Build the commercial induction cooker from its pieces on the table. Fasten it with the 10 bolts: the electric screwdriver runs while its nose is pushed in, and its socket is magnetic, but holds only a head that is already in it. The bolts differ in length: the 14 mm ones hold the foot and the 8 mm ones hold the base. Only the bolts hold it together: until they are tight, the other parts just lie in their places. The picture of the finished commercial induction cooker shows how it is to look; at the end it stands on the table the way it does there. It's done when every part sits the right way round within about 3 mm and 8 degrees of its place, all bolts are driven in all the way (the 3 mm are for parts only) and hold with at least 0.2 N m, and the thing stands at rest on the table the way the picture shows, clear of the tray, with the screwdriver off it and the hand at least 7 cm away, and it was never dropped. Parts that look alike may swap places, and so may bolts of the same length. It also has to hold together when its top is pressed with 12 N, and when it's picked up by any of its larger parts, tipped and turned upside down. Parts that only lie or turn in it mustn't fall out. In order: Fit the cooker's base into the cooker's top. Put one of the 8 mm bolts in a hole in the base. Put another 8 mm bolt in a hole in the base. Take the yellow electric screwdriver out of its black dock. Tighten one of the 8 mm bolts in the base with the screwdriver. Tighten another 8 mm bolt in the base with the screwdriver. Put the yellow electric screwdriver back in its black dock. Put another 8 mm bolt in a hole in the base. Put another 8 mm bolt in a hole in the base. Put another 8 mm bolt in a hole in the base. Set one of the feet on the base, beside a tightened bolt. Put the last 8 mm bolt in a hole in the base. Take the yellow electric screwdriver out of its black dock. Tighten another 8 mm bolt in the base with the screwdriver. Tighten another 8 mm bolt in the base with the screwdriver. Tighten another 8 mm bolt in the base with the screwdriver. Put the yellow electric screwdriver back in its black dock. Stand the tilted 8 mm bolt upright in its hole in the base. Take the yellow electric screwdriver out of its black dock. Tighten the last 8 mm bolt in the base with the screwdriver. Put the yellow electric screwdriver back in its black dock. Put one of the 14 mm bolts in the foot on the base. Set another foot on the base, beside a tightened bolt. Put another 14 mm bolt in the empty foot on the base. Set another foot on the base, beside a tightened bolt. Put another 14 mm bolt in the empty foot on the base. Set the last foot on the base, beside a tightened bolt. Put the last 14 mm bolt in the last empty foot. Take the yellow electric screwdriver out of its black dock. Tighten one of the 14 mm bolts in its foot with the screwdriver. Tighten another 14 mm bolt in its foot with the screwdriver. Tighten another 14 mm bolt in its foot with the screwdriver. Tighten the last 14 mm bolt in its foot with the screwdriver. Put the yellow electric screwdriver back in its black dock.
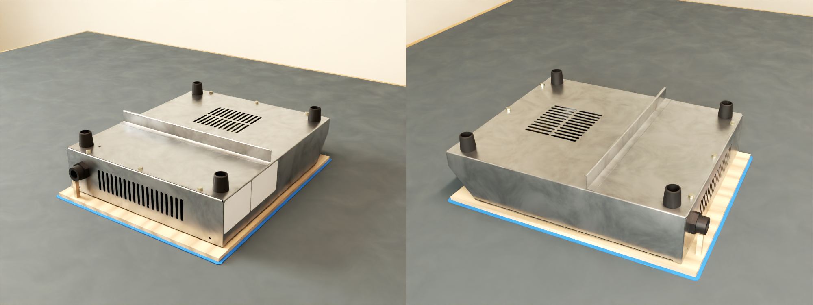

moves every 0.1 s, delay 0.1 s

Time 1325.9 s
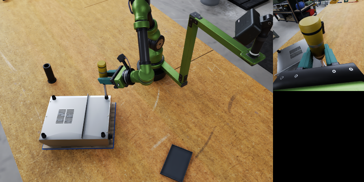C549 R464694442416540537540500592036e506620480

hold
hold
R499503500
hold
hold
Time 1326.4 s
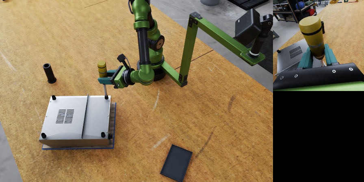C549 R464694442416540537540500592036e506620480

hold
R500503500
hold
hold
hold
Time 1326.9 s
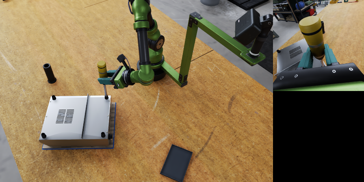C549 R464694442416540537540500592036e506620480

hold
R500503500
hold
R499503500
hold
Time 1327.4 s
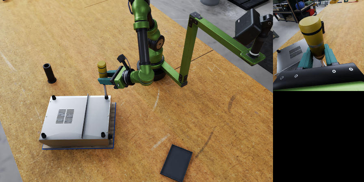C549 R464694442416540537540500592036e506620480

R499503501
R500503501
hold
hold
hold
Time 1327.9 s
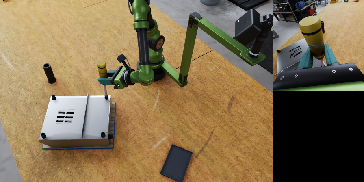C549 R464694442416540537540500592036e506620480

hold
R500504500
hold
hold
hold
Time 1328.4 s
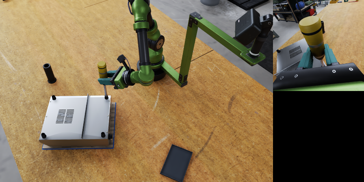C549 R464695442416540537540500592036e505621479

R499503500
hold
hold
R500503501
hold
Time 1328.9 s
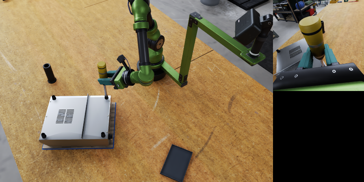C549 R464695442416540537540500592036e505621479

hold
hold
hold
hold
R499504500
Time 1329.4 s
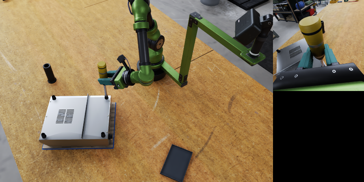C549 R464695442416540537540500592036e505621479

hold
hold
hold
hold
hold
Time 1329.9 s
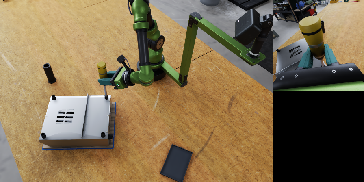C549 R464695442416540536539500592036e505621479

hold
hold
hold
hold
hold
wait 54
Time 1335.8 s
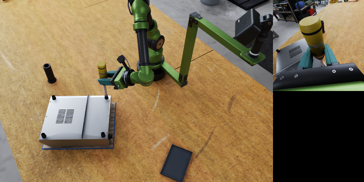C549 R464695442416540537540500592036e505621479

hold
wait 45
R500501500
R500497500
R500493500
R500489501
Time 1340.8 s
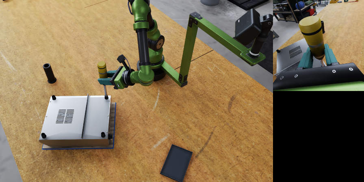C549 R464694442416540537540500592036e506620480

R499485501
R497485502
R491488505
R485489508
R476489512
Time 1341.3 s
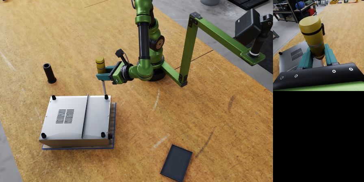C549 R461688444416541537540500592036e510618486

R468489516
R461489519500501501500
R457488521
R454487522500501500500
R453487522500501500500
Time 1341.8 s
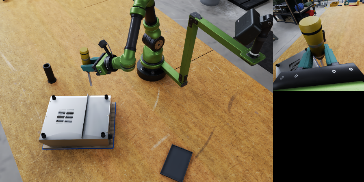C549 R443683452417541537541500591036e511616492

R453489523
R453491525500501501500
R453493526
R453495526
R454497526500501500500
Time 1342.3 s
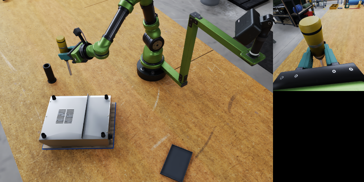C549 R418678465418541539543500590036e508616495

R454499527
R455501528500501501500
R457504529e475508505
R463506526
R470508522500501501500
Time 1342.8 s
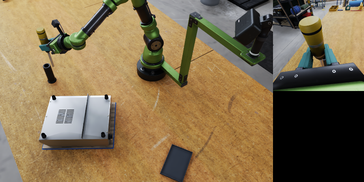C549 R391679482419541541545500589036e494620497

R479512515
R488518509
R494523503
R497527501500500500500
R499530499
